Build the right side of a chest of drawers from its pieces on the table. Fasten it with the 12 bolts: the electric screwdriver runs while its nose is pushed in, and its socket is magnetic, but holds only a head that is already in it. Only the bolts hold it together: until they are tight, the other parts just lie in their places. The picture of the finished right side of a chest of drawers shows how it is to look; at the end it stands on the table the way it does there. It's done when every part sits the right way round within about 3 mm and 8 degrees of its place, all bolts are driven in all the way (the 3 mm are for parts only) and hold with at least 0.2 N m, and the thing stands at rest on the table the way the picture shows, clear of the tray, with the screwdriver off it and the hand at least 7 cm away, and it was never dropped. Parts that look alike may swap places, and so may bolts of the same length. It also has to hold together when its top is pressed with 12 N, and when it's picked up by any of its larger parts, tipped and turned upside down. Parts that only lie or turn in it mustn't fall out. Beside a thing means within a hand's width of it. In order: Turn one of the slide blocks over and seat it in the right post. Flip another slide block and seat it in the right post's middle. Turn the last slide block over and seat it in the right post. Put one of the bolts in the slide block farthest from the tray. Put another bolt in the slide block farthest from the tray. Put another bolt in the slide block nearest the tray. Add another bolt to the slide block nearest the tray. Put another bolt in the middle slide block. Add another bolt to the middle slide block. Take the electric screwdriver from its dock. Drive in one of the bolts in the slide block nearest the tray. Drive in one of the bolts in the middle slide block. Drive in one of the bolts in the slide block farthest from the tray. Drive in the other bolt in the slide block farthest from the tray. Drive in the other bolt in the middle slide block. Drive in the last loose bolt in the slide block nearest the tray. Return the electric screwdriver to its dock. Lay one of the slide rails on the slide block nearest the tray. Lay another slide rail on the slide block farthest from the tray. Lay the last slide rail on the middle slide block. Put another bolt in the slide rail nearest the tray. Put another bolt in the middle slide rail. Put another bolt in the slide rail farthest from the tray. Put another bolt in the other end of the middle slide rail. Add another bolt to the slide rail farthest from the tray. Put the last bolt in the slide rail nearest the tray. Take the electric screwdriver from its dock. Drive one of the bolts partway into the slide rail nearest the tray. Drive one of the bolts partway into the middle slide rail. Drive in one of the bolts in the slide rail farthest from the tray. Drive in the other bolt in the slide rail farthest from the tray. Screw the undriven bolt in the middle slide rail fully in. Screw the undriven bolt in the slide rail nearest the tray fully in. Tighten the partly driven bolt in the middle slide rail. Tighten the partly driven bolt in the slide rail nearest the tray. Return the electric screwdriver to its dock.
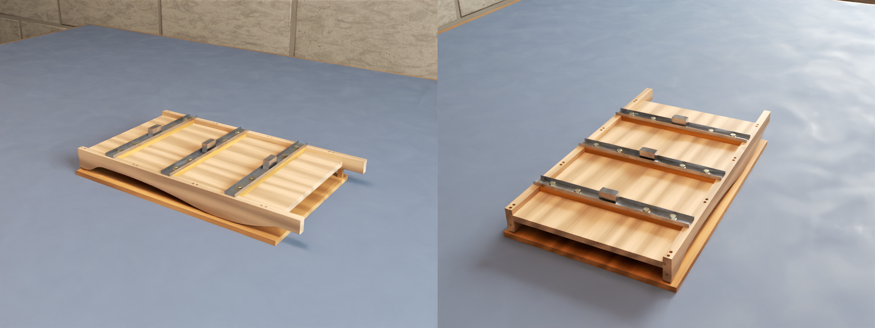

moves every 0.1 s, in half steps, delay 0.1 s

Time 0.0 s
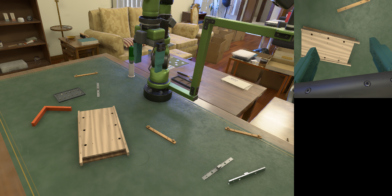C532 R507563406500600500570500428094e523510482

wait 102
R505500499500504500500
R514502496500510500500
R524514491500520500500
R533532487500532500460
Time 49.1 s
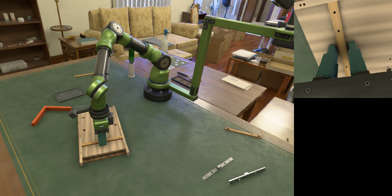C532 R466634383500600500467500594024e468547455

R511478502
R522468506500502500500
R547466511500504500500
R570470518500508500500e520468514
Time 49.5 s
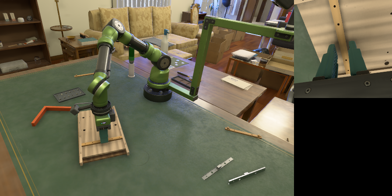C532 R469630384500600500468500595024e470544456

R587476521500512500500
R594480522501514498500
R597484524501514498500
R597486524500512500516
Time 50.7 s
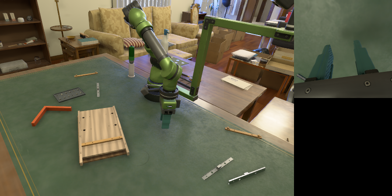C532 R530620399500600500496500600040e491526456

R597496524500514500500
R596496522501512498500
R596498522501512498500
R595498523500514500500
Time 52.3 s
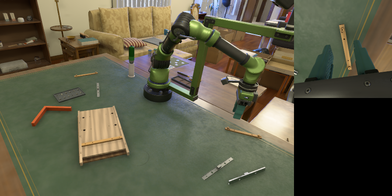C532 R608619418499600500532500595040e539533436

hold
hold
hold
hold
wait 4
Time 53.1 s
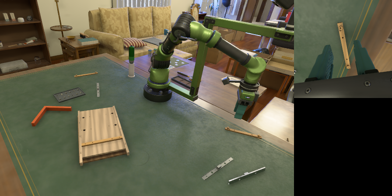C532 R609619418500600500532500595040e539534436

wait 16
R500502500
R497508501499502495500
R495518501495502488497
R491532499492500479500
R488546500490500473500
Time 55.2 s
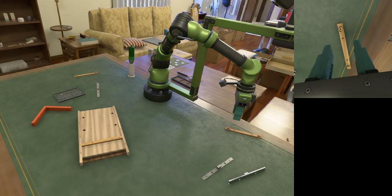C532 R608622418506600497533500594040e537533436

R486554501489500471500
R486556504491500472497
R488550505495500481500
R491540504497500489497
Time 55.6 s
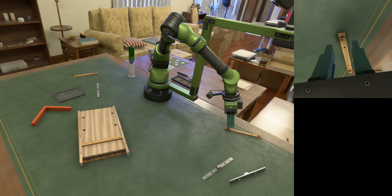C532 R605634418526596490533500594034e529533435

R495528501
R498518499500500500497
R500512500
R500506500500500500497
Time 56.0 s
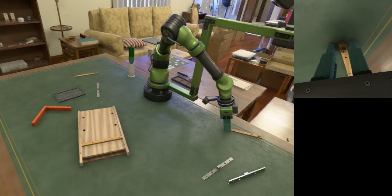C532 R604639419529595490533500594028e529534434

R500502500
R500500500500500500497
hold
R500500500500500500497
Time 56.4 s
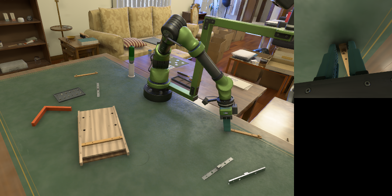C532 R604640419529595490533500594022e529535433

hold
R500500500500500500497
hold
R500500500500500500497
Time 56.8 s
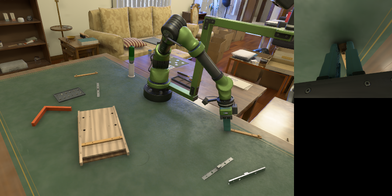C532 R604640419529595490533500594016e529535433

hold
R500500500500500500497
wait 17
R500498500
R500492500
R498484499499502502500
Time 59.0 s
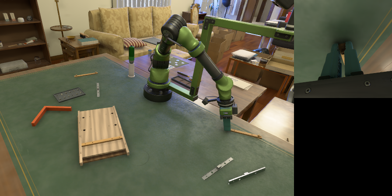C532 R604640419529595490533500594013e529535433

R492470493501506503500
R485458486503514506500
R476454481506528510500e484480519
R469456477508540514500
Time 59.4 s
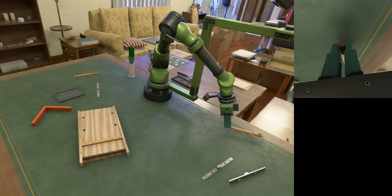C532 R603634417526596489538500592013e527532436

R469464475510548518500
R468468472513552517500
R465470473514552515500
R462472473517550515500
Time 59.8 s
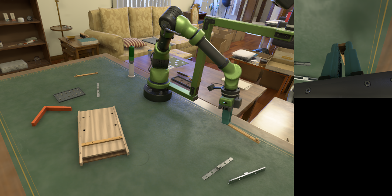C532 R596625412511599490567500574013e527528440

R464474474518550513500
R462476473519552511500
R462478473520552509500
R461478472521550508500e489514484
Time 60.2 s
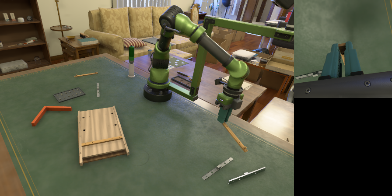C532 R588619406499600502591500542013e527528440

R461480472520550505500
R459480471521552503500
R458482473522550501500
R458482473522550499500
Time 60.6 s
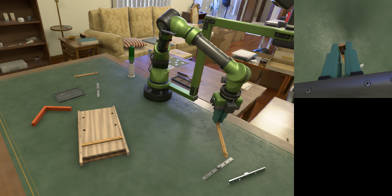C532 R579614400500598519600500504013e524531437

R460482474521550496500
R460482474519552495500
R460484474520552493500
R458486473519550491500
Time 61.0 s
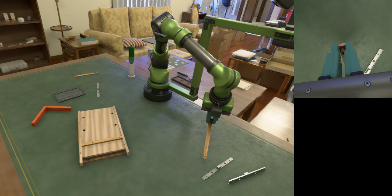C532 R570610394512594532594500465013e519533435

R457486475519550488500
R459488476517552487500e451508504
R460488474515552486500
R460488474514550485500
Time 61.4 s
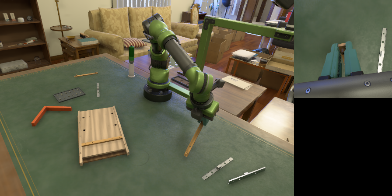C532 R562607389531588537577500436013e510535435

R460490474510550483500
R461492475509550480500
R460492474509552480500
R460492474508552479500
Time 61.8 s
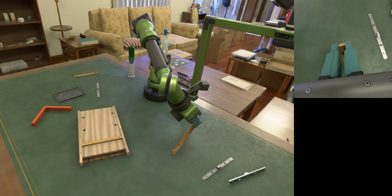C532 R552605383558577526542500409013e500535439

R461492475503550479500
R462492473500550479500
R462492471500552479500e462494538
R462494471499552478500
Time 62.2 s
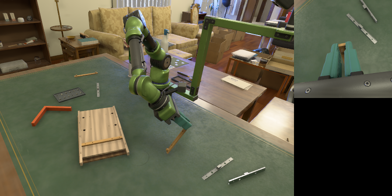C532 R543603377575566502504499400013e491533446

R462494473496550479500
R462494473493550480500
R463496472492552479500
R463498472489552480500
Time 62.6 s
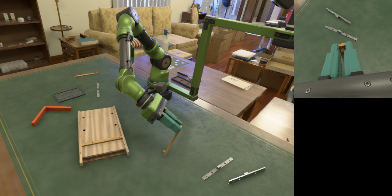C532 R535602371579553470465500406013e484532454

R462498471488552481500
R465498473489548484500
R471500478490538489500
R478500482491530492500e444548525
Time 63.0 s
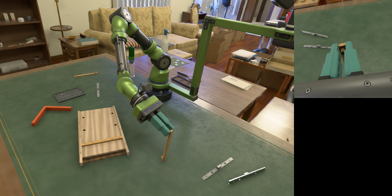C532 R527601364568538437432500426013e475535463

R481500482491526492500
R483498485491524492500
R485500489492520493500
R487502490496518495500
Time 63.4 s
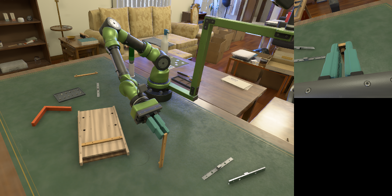C532 R522601361555529422418500442013e462548468

R485502489495518497500e536456482
R484500488492520498500
R484500488492520498500
R476502481489526496500
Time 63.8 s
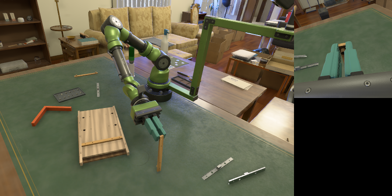C532 R519602359545524414411500454013e467542465

R465506473485534494500
R464508474489530496500
R472506481494520499500
R485504489
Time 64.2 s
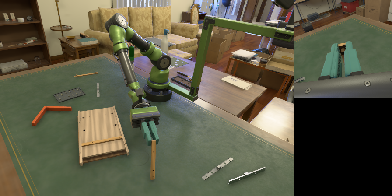C532 R513603354526515405403500474013e473540458

R495502497
R500500500500502500500
hold
hold
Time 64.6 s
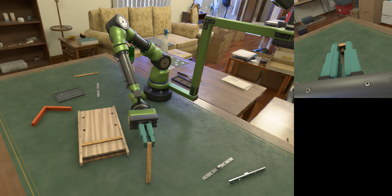C532 R511603352521514403402500478013e473540456

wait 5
R500502500
R501504498
R501508498
R499510497
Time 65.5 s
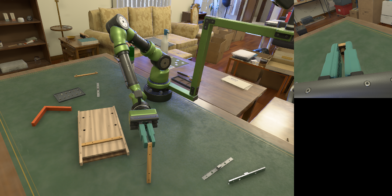C532 R511604352521514403402500479013e473540456

R498510503502500501500
R496510514506500501500
R494510526512500503500
R493514535519500504500
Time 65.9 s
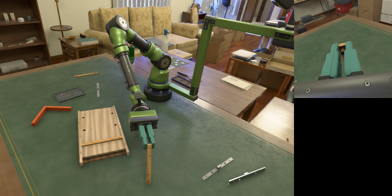C532 R511606353521516404402500479013e473540456

R492520542529498506500
R491524548542498508500
R490530549549500510500
R491532548551500512500e561446527
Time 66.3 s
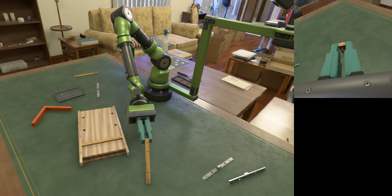C532 R509609362521536409403500478013e479531463

R493534544553500513500
R493534540556500512500
R492534537554500511500e498500499
R491536534553500513500
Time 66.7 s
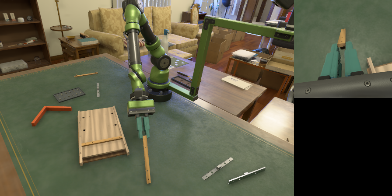C532 R507616372516570431402500478013e489522468

R491540532553500513500e478524471
R493540531554500511500e476532458
R494544529553500513500
R496550526550500513500
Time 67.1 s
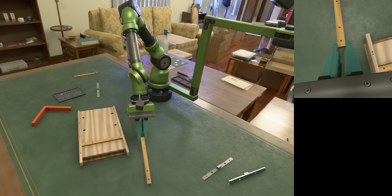C532 R505624379509593464402501478013e485527462

R497548517541500510500e495542437
R497540510528500507500e485544454
R496532507517500503500
R500528504511498502500
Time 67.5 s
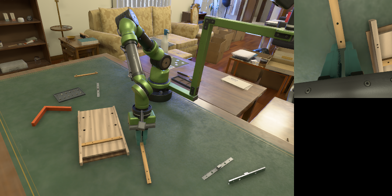C532 R504634383502600493402500478013e484535450

R499524502508500502500
R499516502
R500508500502500501500
R500504500
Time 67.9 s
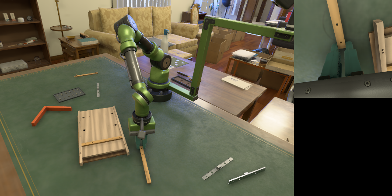C532 R504639384500600499402500478013e483539446

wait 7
R500500500500500500516
hold
hold
hold
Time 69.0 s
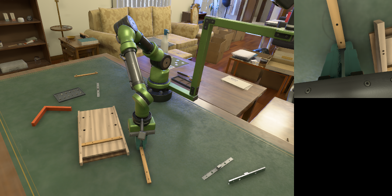C532 R504640384500600500402500478013e483539445

hold
hold
R500498500
R500492500
